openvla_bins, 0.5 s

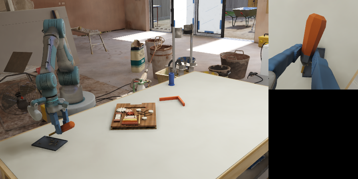R -357 200 1388, 19 95 23, -59 30 -75, 33. Base. Camera 713, -5 -94 -34

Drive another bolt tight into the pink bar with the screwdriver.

126 131 126 128 127 128 55 128 128 128
